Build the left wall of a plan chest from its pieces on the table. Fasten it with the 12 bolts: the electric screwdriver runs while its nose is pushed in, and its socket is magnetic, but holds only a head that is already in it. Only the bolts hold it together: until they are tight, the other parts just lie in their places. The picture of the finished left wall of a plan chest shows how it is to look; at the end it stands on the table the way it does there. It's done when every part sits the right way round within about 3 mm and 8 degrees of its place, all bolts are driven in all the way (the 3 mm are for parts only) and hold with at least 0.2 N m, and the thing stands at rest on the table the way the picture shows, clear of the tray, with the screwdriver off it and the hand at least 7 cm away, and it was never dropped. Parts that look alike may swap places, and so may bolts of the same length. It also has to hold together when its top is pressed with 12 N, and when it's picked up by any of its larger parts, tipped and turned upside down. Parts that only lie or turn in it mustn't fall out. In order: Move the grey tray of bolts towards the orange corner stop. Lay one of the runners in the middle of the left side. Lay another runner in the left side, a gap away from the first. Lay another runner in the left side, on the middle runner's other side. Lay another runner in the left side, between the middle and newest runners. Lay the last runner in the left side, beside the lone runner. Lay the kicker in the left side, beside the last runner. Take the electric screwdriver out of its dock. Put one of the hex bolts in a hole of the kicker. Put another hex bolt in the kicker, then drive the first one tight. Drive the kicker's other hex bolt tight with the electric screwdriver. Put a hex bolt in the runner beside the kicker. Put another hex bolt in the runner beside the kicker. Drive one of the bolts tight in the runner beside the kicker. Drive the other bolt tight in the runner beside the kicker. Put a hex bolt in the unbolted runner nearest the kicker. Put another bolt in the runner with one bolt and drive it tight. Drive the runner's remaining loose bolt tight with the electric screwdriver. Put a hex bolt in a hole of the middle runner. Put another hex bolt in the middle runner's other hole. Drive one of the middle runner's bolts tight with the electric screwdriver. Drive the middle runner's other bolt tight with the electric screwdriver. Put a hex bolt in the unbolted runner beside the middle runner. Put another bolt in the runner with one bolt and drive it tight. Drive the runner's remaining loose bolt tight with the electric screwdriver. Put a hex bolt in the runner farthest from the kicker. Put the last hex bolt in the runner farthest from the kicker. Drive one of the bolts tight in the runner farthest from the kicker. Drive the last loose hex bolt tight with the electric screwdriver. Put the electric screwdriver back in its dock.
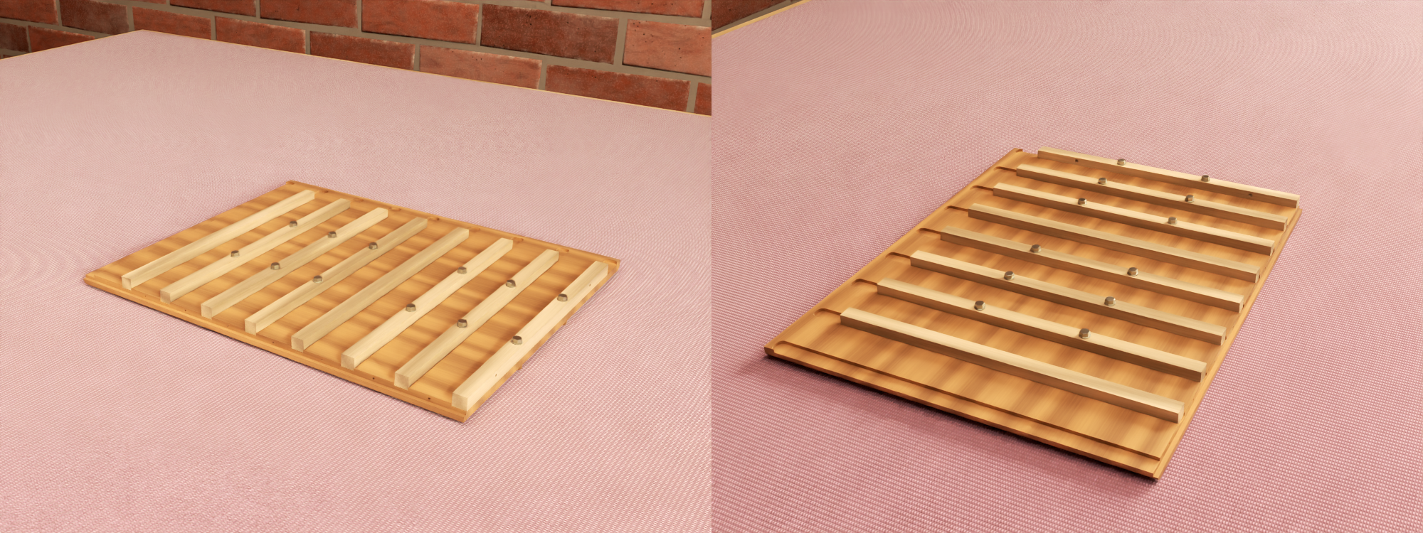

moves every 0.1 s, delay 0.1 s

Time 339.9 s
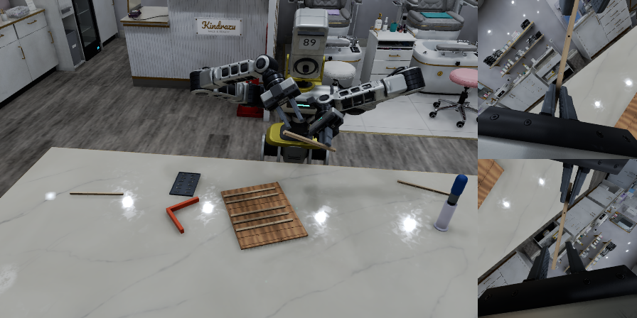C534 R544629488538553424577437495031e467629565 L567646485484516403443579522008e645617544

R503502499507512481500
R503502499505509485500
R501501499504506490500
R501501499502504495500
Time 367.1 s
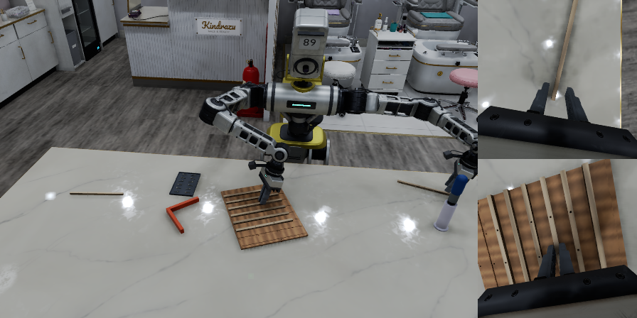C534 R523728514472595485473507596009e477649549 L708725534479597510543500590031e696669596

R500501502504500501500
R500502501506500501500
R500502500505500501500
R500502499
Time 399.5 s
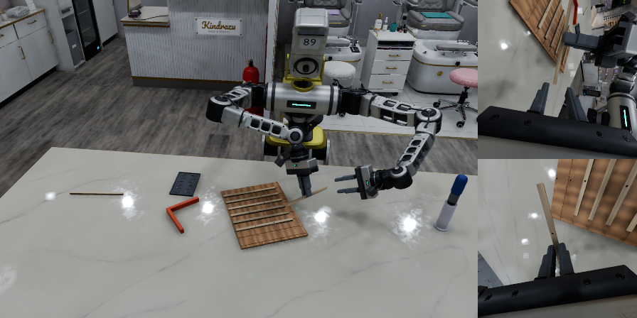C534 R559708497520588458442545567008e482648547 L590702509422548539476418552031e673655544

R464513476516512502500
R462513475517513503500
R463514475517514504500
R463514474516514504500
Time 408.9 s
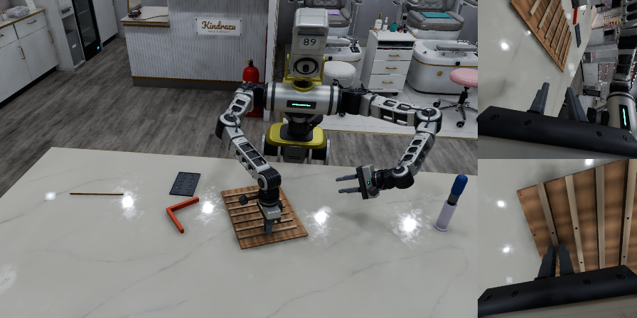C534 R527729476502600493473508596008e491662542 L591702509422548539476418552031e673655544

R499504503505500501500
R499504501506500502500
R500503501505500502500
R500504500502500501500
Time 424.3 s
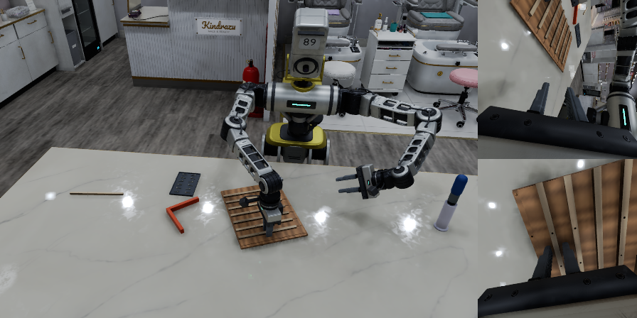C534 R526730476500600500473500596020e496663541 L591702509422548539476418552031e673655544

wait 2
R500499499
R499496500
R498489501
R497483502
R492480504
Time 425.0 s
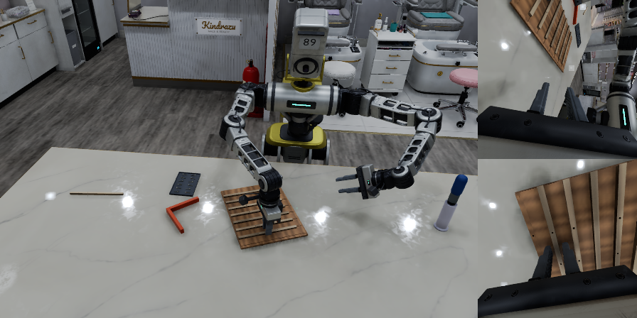C534 R526726477500600500473500596020e494661541 L591702509422548539476418552031e673655544

R485480506
R475484509499500501500
R467488511499499501512
R459493513498499501500
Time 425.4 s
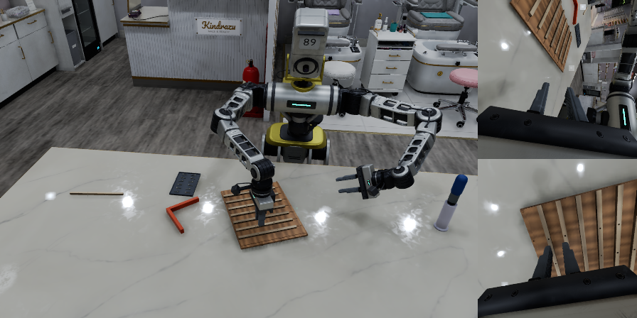C534 R515718480500600498472501596024e483656545 L591702509422548539476418552031e673655544

R455497514e462492520
R454499514499499501500
R456499514498499501500
R456500515498499501500
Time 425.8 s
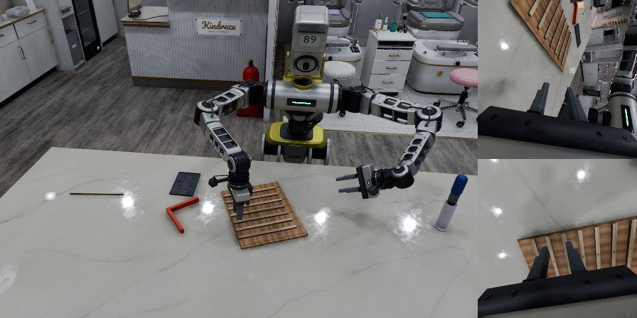C534 R496718486498600495471504596032e467654554 L591702509422548539476418552031e673654544

R455500516498499501500
R454501518498499501500
R454500519
R455497520498499501500
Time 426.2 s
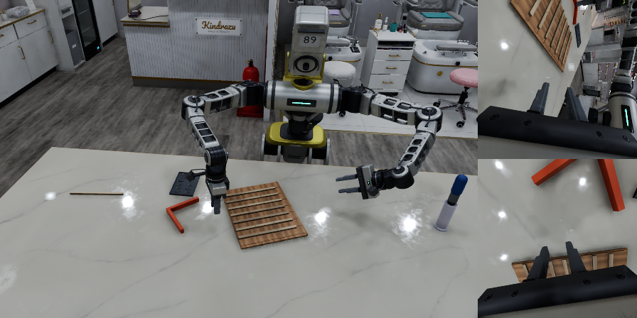C534 R476717494497600492470507595032e455654566 L591702509422548539476418552031e673654544

R456495520498499501500
R456497521498500501500
R456500521498500501500
R458501523498499501500
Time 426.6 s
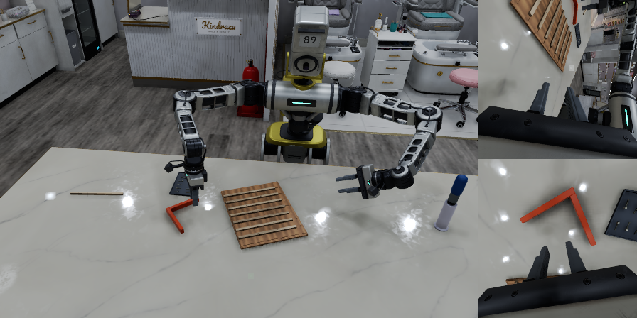C534 R456716503496599489469510595032e445655580 L591702509422548539476418552031e673654544

R460501524499499501500
R460500525498499502500
R459499526
R459499527498499501500
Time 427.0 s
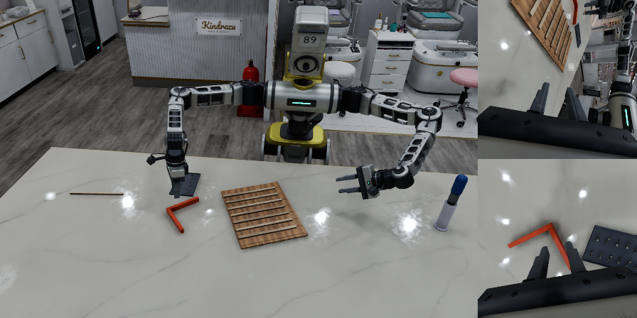C534 R438716514494599486467512594032e440657594 L591702509422548539476418552031e673654544

R459499527498499501500
R459499527
R460499527498500501500
R461500527498500502500
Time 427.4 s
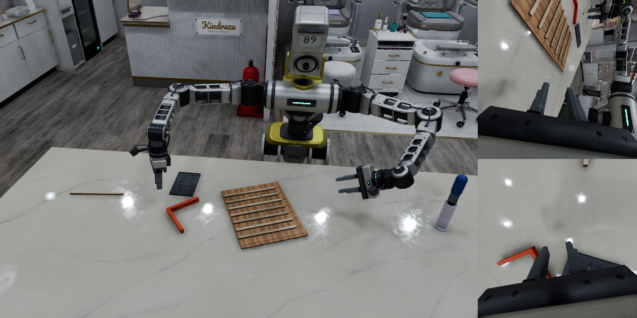C534 R420716526494598483466514593032e438658606 L591702509422548539476418552031e673654544

R461501528498499502500
R461501529498499501500e500508521
R463500530498499501500
R465500530
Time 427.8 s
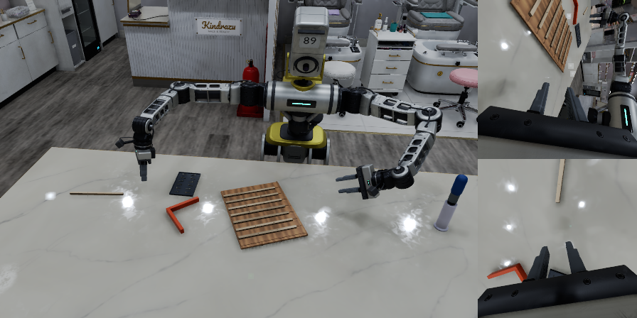C534 R403716538492598480464516592032e437661616 L591702509422548539476418552031e673655544

R465501529498500501500
R469502526498500501500
R476501522499499501500
R483500514e500504504
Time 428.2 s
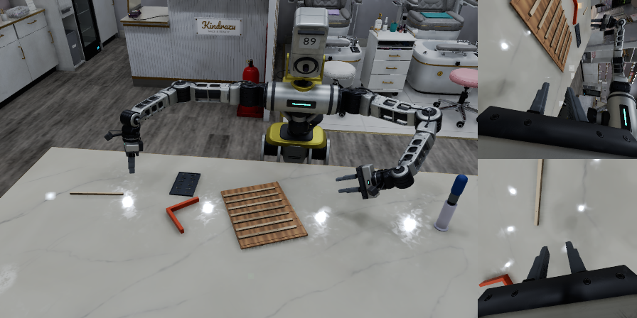C534 R390716550491597477463518591032e438662621 L591702509422548539476418552031e673655544

R489500509
R495499504
hold
hold
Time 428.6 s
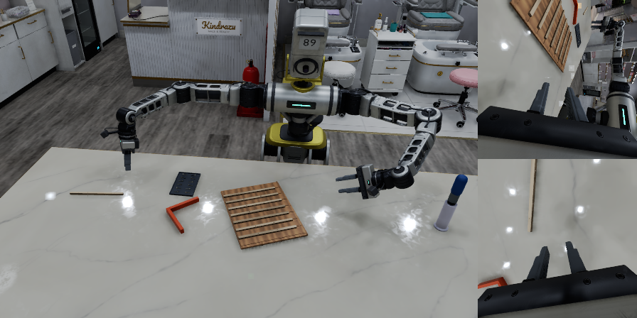C534 R387716552491597477463518591032e438663621 L591702509422548539476418552031e673655544

hold
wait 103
R498500497500502502500
R495500493501504505500
R491500486502507508500
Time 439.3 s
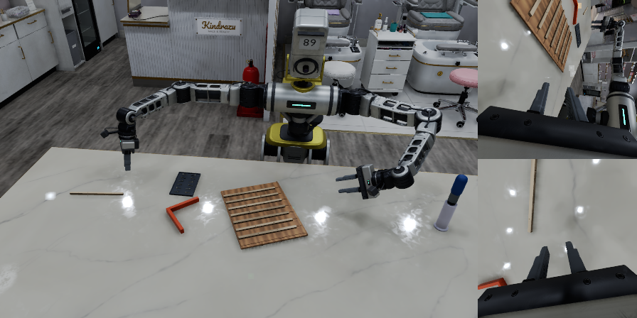C534 R386716551488597478465517592032e438662620 L591702509422548539476418552031e673655544

R487499480503511511500
R483498474504515516500
R481498470505517519500
R483502469504516519500
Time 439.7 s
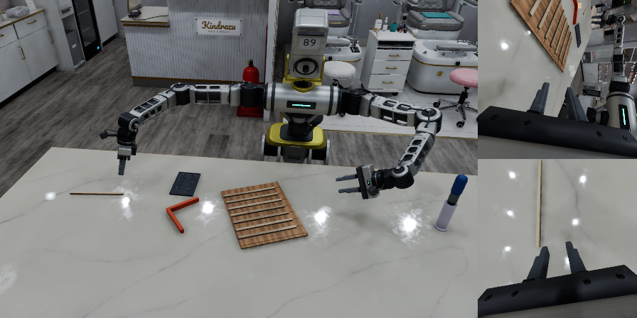C534 R380716542466593487480507598032e438662608 L591702509422548539476418552031e673655544

R487507472503515517500
R491512479502511513500
R494515485501507509500
R497515493501504505500
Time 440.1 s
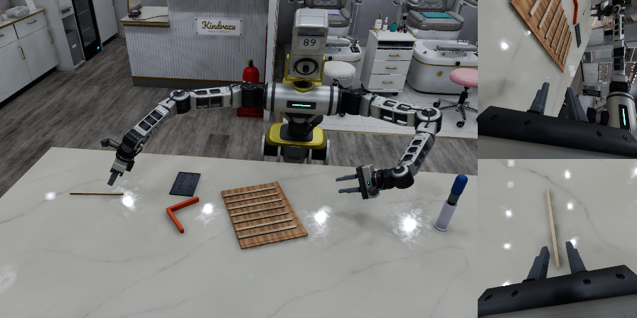C534 R376718531447585498497500600032e440663595 L591702509422548539476418552031e673655544

R499514498
R500510501
R500505500
hold
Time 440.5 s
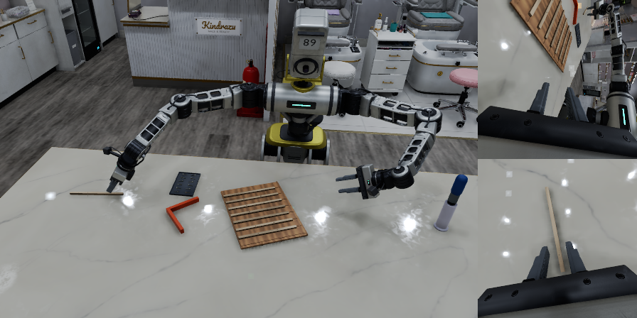C534 R375724530443582501501500600032e441665591 L591702509422548539476418552031e673655544

R500501500
hold
hold
hold
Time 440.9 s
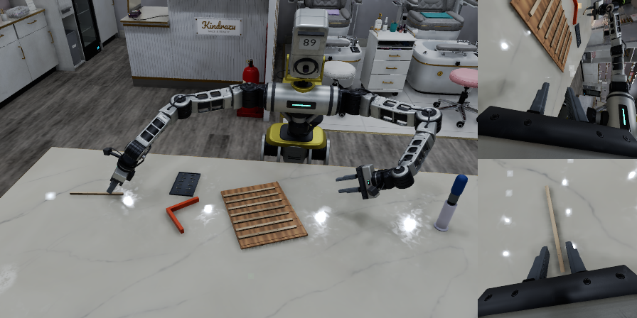C534 R375725530443582501501500600032e441665591 L591702509422548539476418552031e673655544

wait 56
R500501500
R500503500
R501507500
R500510501
R500511501
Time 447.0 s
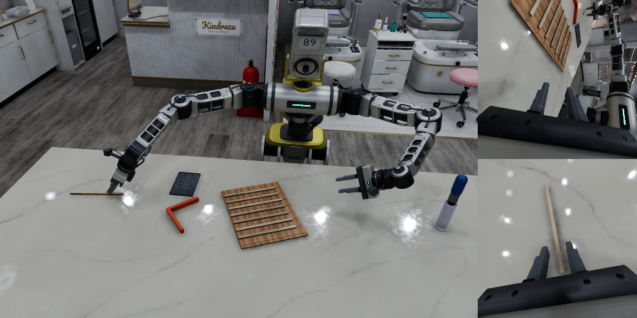C534 R375727530443582501501499600032e441666591 L591702509422548539476418552031e673655544

R500510500
R500507500
R500504499500500500468
hold
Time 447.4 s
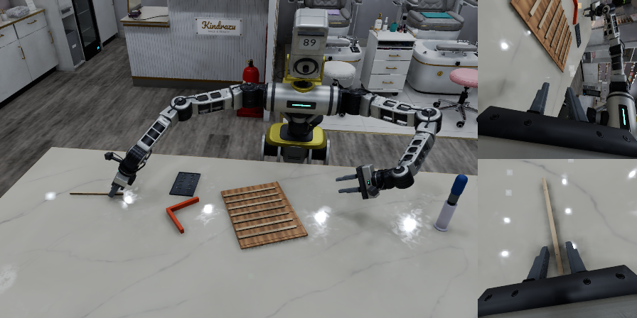C534 R375731530443582501501499600032e441667590 L591702509422548539476418552031e673655544

hold
hold
hold
R499499500 L498498500499501501500
R500496500 L495496499496503502500
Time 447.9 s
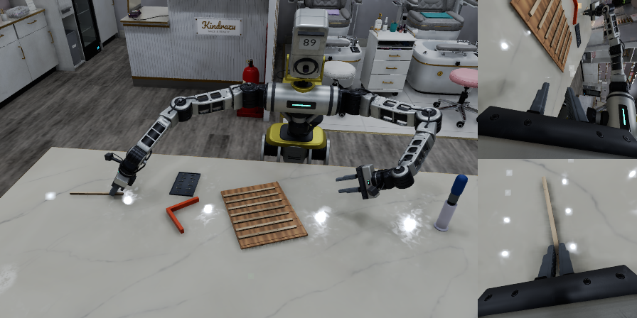C534 R375731530443582501501499600007e441667590 L590702509422548540477418553031e673655544

R501490499 L489493499492505503500
R501484499 L482489499488508505500
R505478499500499499500 L475485498484511507500
R511474499502497496500 L470482496480513508500
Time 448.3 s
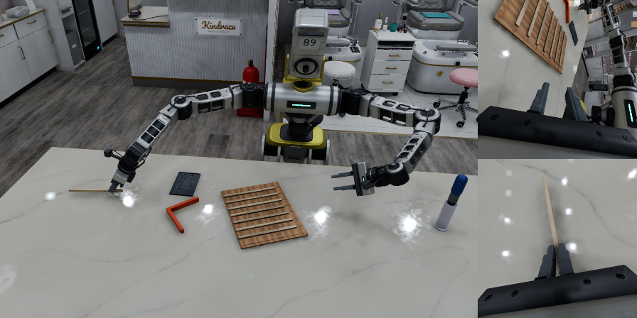C534 R376724529443582500500500600007e441665592 L583697508423549540490428568031e669655541

R519472498503494493500 L466479496477515509500
R527473495504492490500 L463476497476517510500
R534475493506489487500 L462476499477517511500e474491485
R542478490507487485500e501488496 L462476498477517511500
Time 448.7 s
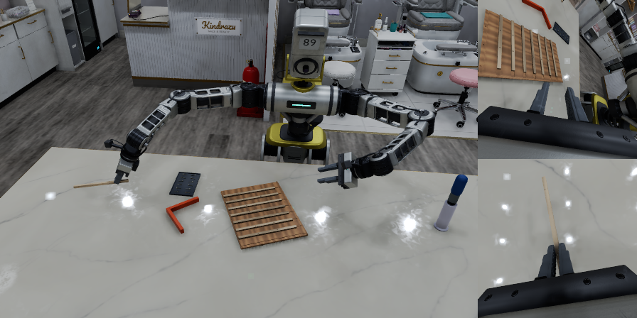C534 R387712527456590500487494599007e440661594 L567687507425552541518456588031e659652534

R547481489506486484500 L463477498476517511500e472493487
R549482490505485483500e502491495 L464479499476518511500
R549484491504484482500 L464481499478518511500
R549482491503484482500 L463478498478518511500
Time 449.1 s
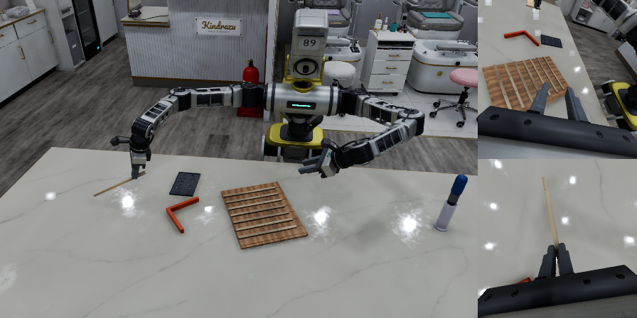C534 R407704523479598499464493593007e440657593 L551677506428555542547494588031e646648529

R549484493503484482500 L463482497478518510500
R549484493501483482500 L463482496478518510500
R550484494500483482500 L467483497481516510500
R551483495499483482500 L473485499485513508500
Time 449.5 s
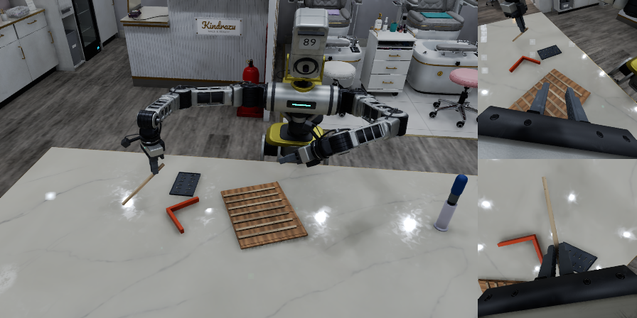C534 R429697521505600499441504581007e441655590 L535670505431558543567528569031e629647525

R552482495498483482500 L481490499489509506500
R551483495497483482500 L488493499492506504500
R551484496496484482500e502498497 L494497499496503502500
R551484497495484482500 Le497498501
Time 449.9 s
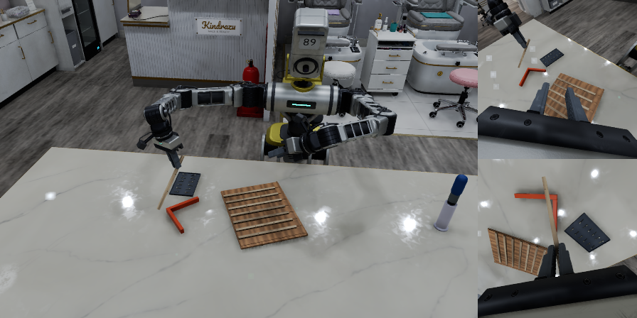C534 R448690519528596500427521565007e442655589 L530667504432560543572540557031e623646525

R551483498493484482500
R552484498492485482500
R552486498491486481500 L500501499500500500500
R553486498490486481500
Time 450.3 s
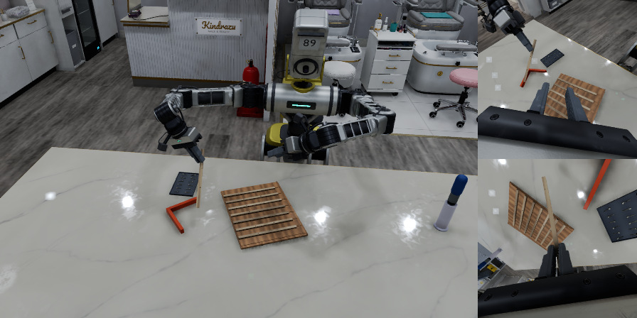C534 R470683519552585499423547544007e442655588 L529666504432559543571541557031e622646525

R553486499489486481500
R553486499488487481500
R551486500487488481500
R549486502486489481500e500506500
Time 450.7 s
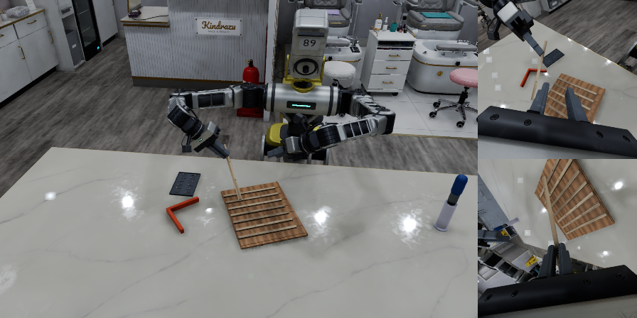C534 R496676518576565500436575515007e442660587 L529666504432559543572541557031e622646525

R544487503487491483500
R536488502489493486500
R525492501492495490500
R515495501495497493500 L500500500
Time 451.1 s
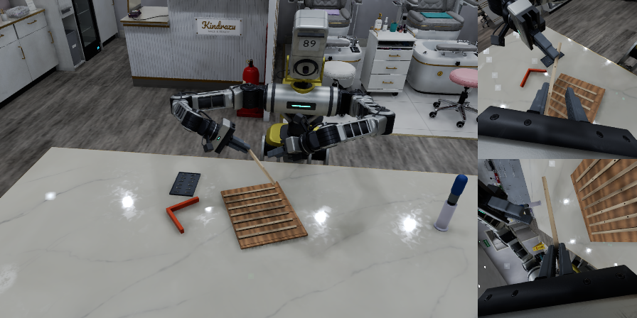C534 R512671520588548500452588495007e442662587 L529666504432559543572541557031e622646525

R507497501
R502499500499500499500
hold
hold
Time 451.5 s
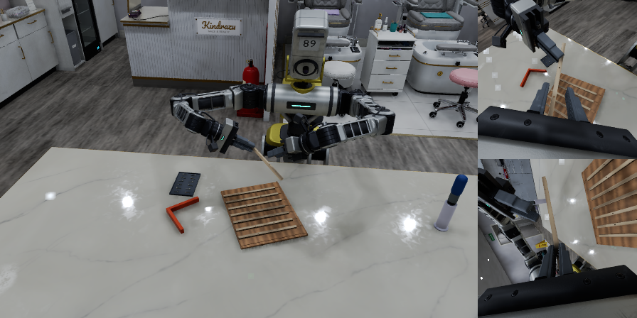C534 R514670520589545500455589492007e442663587 L529666504432559543572541557031e622646525

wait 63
L499501501
L497503502
L494506504
L490509507
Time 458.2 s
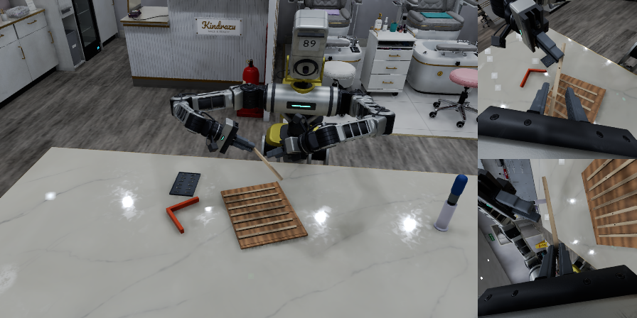C534 R514670520589545500455589492007e442663587 L528667505432559543571541557031e622646525

L488511508
L489510506
L492506504
L496503502
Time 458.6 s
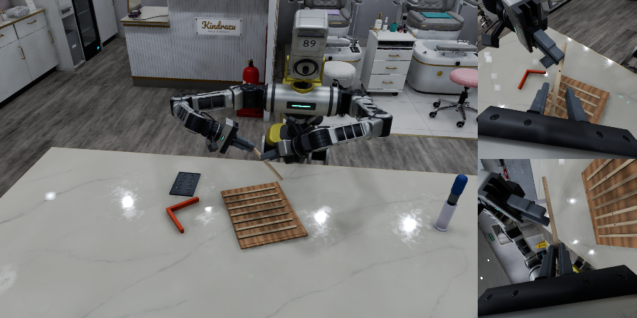C534 R514670520589545500455589492007e442663587 L523672508432559543572541557031e619648525

L498502501500500500468
L499501500
hold
hold
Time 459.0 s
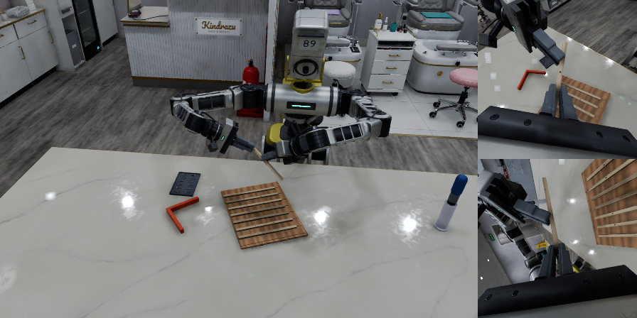C534 R514670520589545500455589492008e442663587 L523672508432559543572541557008e619648525

R500500500500500500524
hold
hold
hold
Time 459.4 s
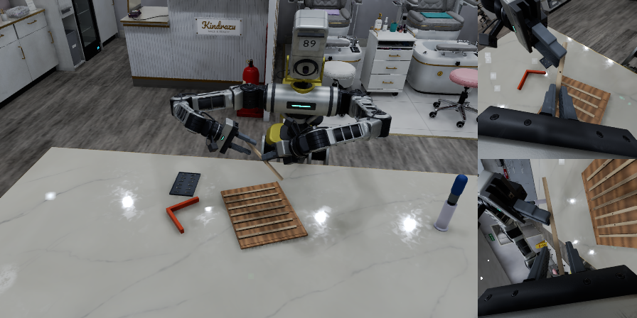C534 R514670520589545500455589492032e442663587 L523672508432559543572541557008e619648525

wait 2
R499500500
R496499500
R490496501
R484492501
R481489501 L500501499500499500500
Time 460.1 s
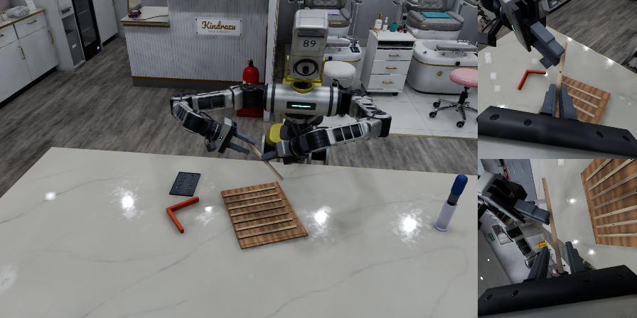C534 R512670520589545500455589492032e442662587 L523672508432559543572541557008e619648525

R479490500 L500505496501497499500
R480492500 L501511490502493496500
R485494500 L501518484503488493500
R492497500 L502524479504484491500
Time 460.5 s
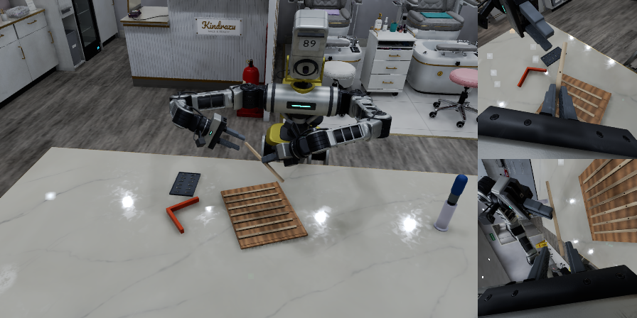C534 R502665520589545500455589492032e442661589 L523675505431561539569537563008e619649525

R497499500 L504529474506479489500
L504532470507475489500
L505534467507473489500e499498500
L505536467507472490500
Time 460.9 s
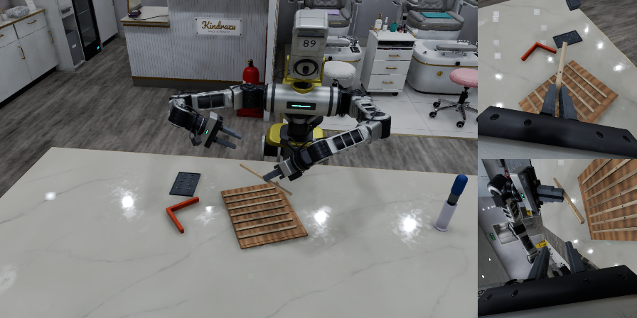C534 R501664520589545500455589492032e442661589 L524689493431569523548520585008e619649524

L506537467506471491500
L507538468506471493500
L507536468505472494500
L506535470505474495500
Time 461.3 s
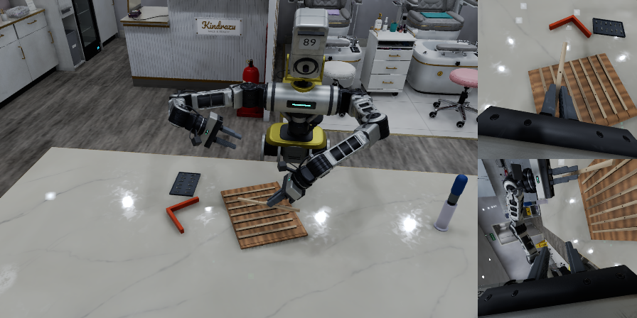C534 R501664520589545500455589492032e441661589 L527705479436576501509506599008e616652524

L506534475504477497500
L506531481503482498500
L504526487502487499500
L501521493501492499500
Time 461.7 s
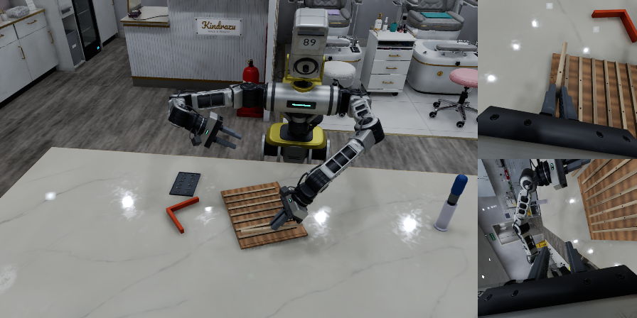C534 R501664520589545500455589492032e441661589 L530719469441580486478500598008e612657524

L500515496
L500510499
hold
L500502500
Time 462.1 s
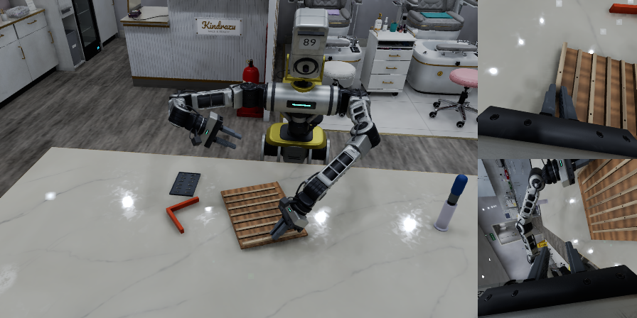C534 R501664520589545500455589492032e441661589 L530725467442580484473500596008e611659524

hold
hold
hold
hold
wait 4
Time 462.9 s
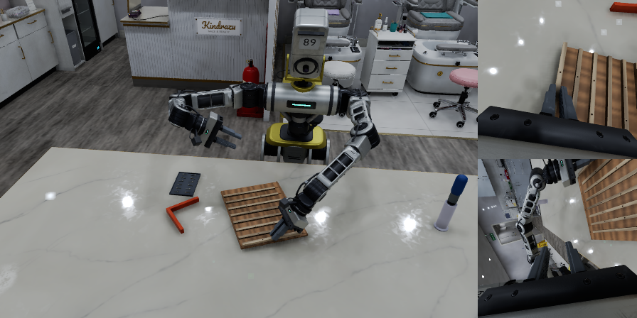C534 R501664520589545500455589492032e441661589 L530725467442580484473500596008e611660524

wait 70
L500501500498500500500
L500504500494500499500
L500505500494501498500
L500505501
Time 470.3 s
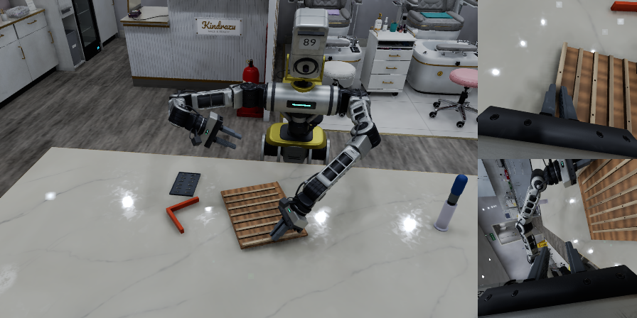C534 R501664520589545500455589492032e441661589 L530727467443580480474506596008e611659524

L499504501
L499504501
L499503502
L499503503501500500500
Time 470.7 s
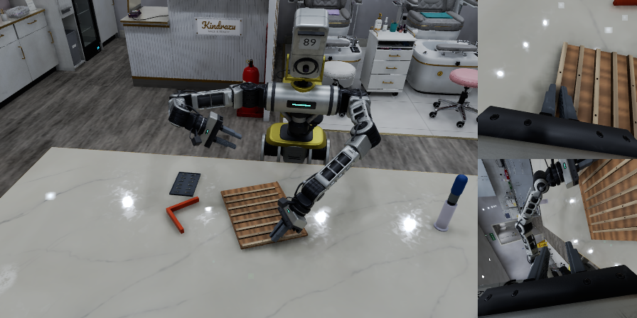C534 R501664520589545500455589492032e442661589 L530727467443580479474507596008e611659524

L499503503503500501500
L500503501506500501500
L500504501506500501500
L500504500
